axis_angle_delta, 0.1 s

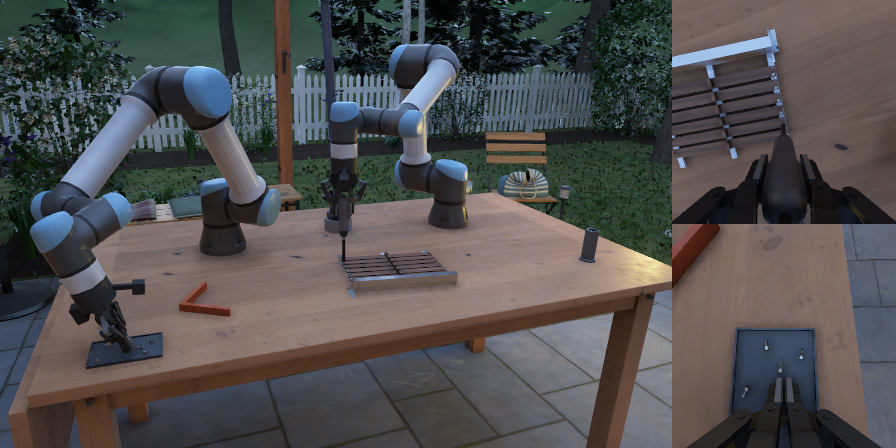R 617 -691 31, 1 35 -94, 100 -2 0, 2. L 317 -94 184, 2 0 -100, -33 -94 -1, 34. Camera 1639 -570 612, -90 31 -32, 32 95 1

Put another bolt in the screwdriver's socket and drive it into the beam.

right position: 0.0 0.0 -0.2; rotation: 0.62 0.74 0.26 0.1; gripper: 0.0
left position: 0.0 0.0 -0.5; rotation: -0.70 -0.71 -0.08 0.2; gripper: 2.4
